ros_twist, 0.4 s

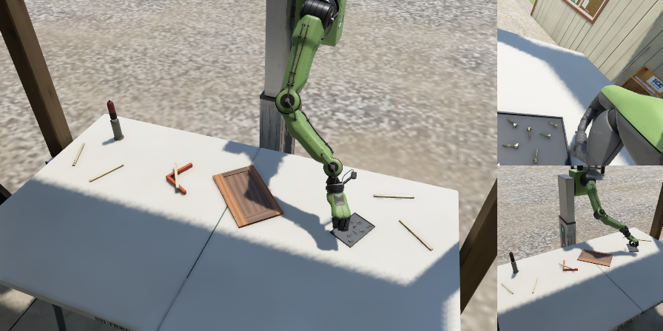R 356 -626 49, 6 -14 -99, 52 -84 15, 0, tips 17 40 106, 19 52 108, 7 44 69, -10 42 61. Base. Camera 468 -1661 1197, -31 69 -65, 91 41 -1

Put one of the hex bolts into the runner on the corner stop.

twist: {linear: {x: 0.004, y: -0.043, z: 0.050}, angular: {x: -0.30, y: 0.22, z: 0.61}}
gripper: {position: 0.000}
thumb: {thumb_x: 0.000, thumb_y: 0.000, thumb_z: 0.000}
index: {index_x: 0.000, index_y: 0.000, index_z: 0.000}
middle: {middle_x: 0.000, middle_y: 0.000, middle_z: 0.000}
ring: {ring_x: 0.000, ring_y: 0.000, ring_z: 0.000}
cmd_vel: {linear: {x: 0.000, y: 0.000}, angular: {z: 0.000}}
